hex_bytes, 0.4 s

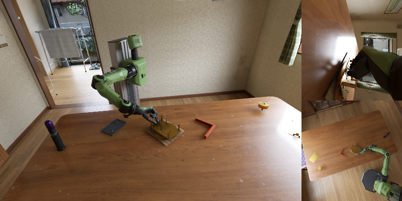R -5 637 812, 65 57 -50, 65 -7 76, 0, tips 16 36 124, 16 59 126, 6 44 71, -10 41 62. Base. Camera 1440, -3 51 86, 100 6 0

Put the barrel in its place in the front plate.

800800800800800800EF37F27E180080080080080180182D8007F6838800800800
